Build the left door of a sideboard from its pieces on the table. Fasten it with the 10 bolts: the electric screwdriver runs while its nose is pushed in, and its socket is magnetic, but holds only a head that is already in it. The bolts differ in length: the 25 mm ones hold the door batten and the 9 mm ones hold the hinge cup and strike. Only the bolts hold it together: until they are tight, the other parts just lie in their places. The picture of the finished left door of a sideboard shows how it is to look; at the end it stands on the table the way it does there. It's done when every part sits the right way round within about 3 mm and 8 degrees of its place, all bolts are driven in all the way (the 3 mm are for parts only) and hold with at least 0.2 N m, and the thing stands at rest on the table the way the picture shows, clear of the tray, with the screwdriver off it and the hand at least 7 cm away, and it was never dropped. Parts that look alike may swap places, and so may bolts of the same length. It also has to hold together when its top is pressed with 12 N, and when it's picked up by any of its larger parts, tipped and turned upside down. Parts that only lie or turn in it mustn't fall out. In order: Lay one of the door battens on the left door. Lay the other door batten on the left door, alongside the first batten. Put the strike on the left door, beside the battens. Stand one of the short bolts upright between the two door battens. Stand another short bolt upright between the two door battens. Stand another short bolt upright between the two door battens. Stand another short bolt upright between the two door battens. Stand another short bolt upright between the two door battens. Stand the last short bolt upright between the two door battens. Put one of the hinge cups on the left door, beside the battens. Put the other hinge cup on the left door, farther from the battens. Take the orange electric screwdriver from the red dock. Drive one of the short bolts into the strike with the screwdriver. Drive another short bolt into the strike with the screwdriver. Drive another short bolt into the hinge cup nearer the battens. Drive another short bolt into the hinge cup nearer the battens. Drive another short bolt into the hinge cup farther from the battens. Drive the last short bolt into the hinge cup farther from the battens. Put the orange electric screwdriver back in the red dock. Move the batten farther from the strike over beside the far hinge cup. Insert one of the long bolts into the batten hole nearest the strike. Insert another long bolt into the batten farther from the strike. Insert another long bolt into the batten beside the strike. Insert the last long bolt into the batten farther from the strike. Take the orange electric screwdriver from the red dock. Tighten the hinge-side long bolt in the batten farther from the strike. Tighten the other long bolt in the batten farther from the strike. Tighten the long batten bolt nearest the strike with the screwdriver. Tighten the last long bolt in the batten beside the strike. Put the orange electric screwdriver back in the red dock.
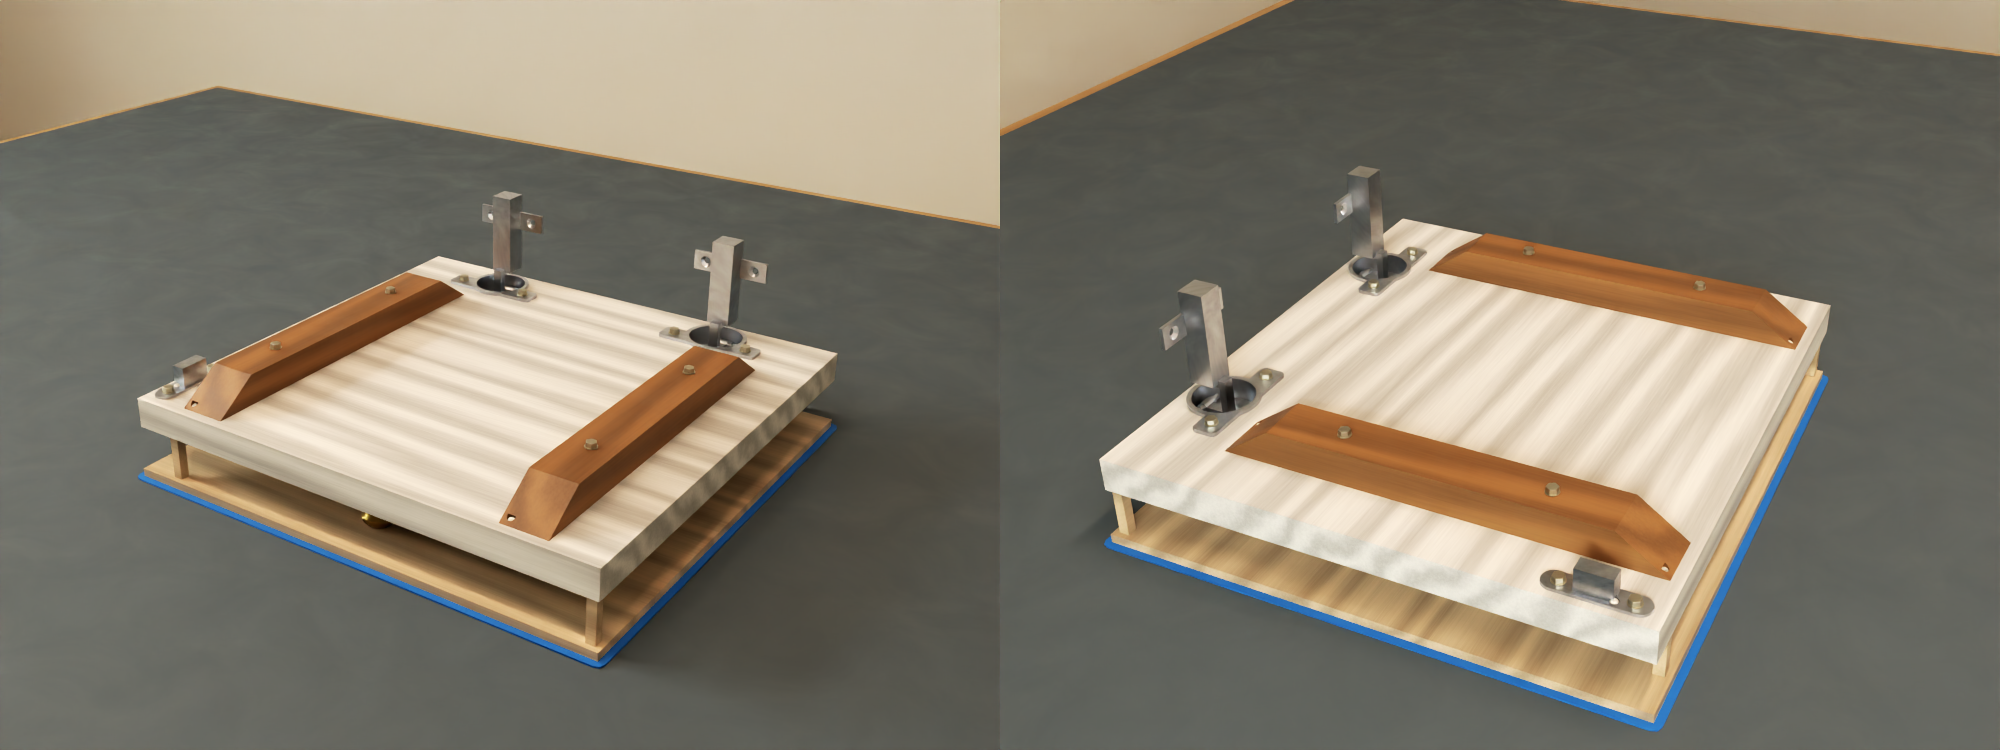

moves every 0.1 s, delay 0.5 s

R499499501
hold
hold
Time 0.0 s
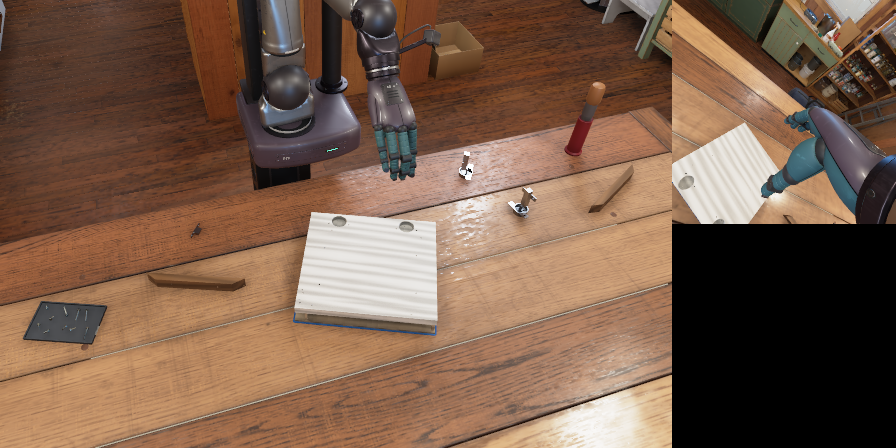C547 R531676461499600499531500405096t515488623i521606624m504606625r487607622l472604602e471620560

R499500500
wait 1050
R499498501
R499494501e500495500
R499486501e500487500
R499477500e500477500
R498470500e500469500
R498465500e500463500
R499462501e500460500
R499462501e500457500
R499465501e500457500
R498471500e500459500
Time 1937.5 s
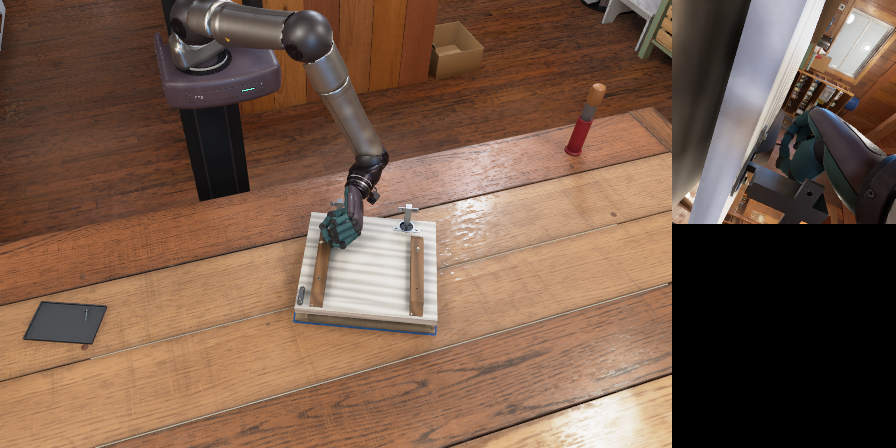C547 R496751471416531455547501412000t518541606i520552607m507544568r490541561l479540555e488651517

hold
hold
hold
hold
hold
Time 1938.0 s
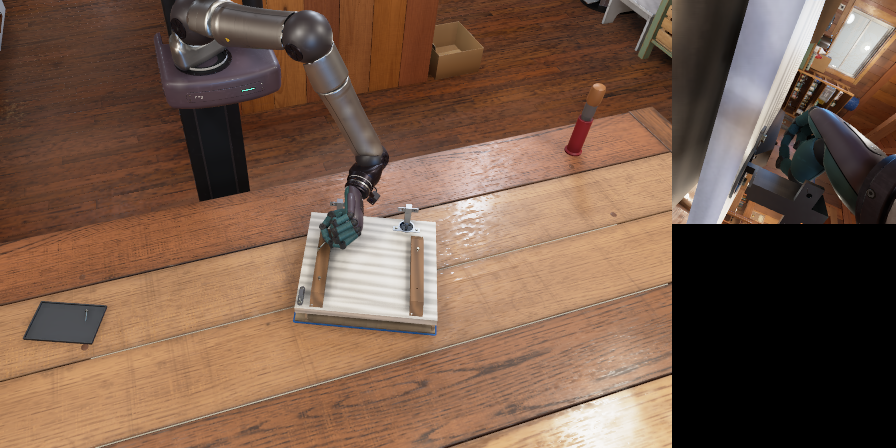C547 R496751471416531455547501412000t518541606i519551607m507544568r490541561l479540555e488651517

hold
Rm500500501
Rt500499500i500502500m500499503r500499502l500500502
Rt500496500i499505500m500500505r500499505l500499504
Rt500495501i499506501m500500505r500499505l500499504
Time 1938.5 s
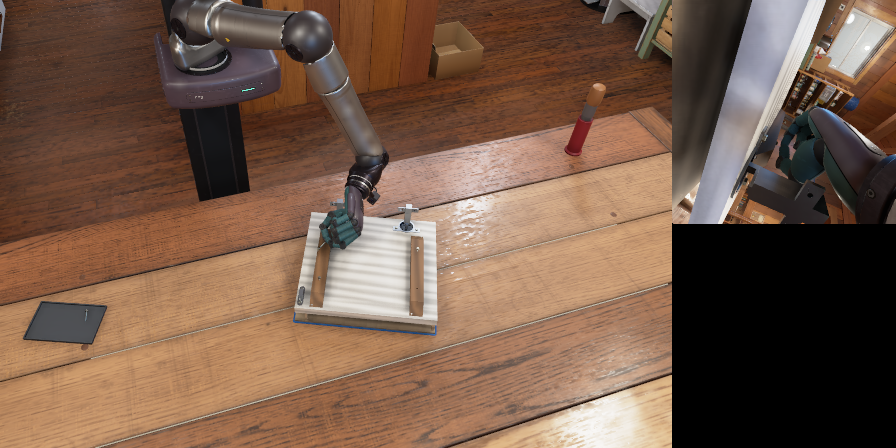C547 R496751471416531455547501412000t518541606i519551607m507544568r490541561l479540555e488651517

hold
Rt500498500
Rt500496500i500504500
hold
hold
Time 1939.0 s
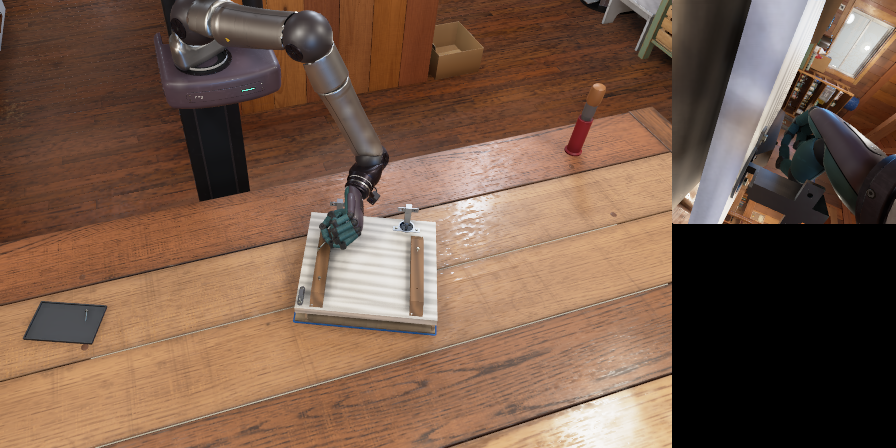C547 R496751471416531455547501412000t518539606i519555607m507544571r490540564l479539558e488651517

Ri499501500
Rt500499500i499501500
hold
R501497501
R503494503
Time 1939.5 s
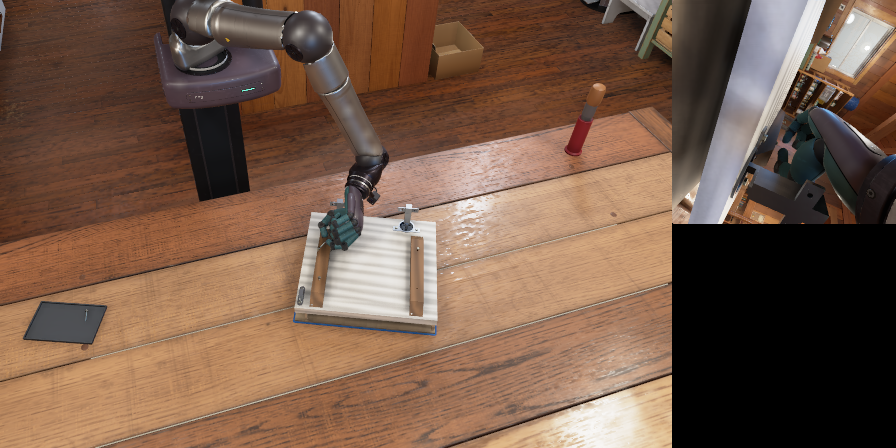C547 R496751471416531455547501412004t518534606i519560608m507544574r490540566l479539559e488651517

R507490505
R509487506
R509487505
hold
hold
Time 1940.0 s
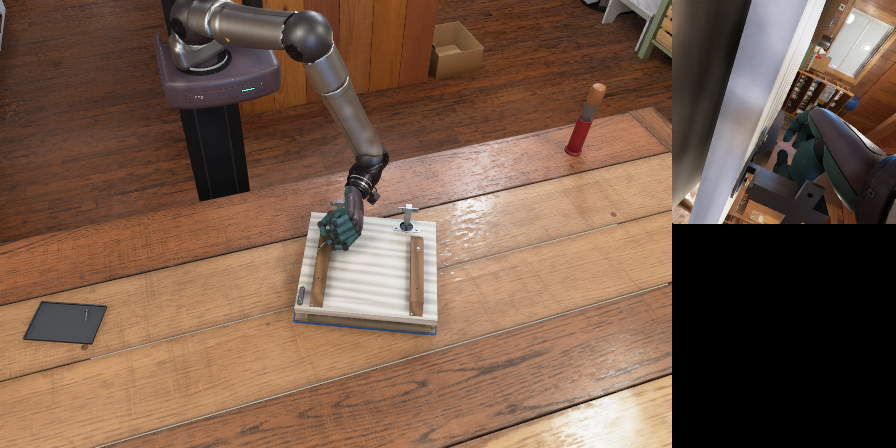C547 R496751471416531455547501412005t518533606i518562608m507544574r490540566l479539559e488651517

hold
hold
hold
hold
hold
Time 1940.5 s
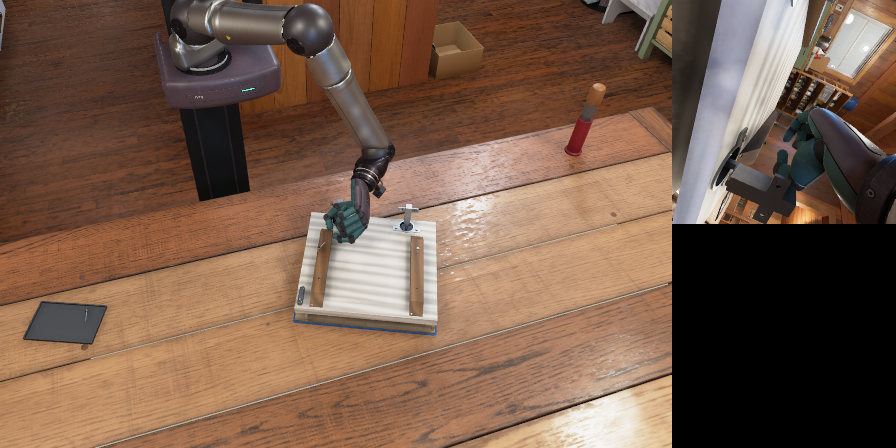C547 R500747473416531455547501412005t518533606i518562608m507544574r490540566l479539559e488648519

R499499501
hold
hold
hold
hold
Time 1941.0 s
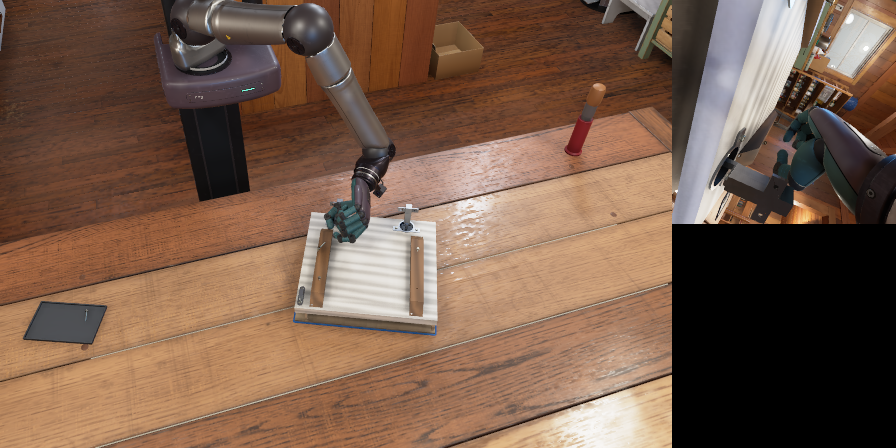C547 R500747473416531455547501412005t518533606i518562608m507544574r490540566l479539559e488648519

hold
hold
hold
hold
hold
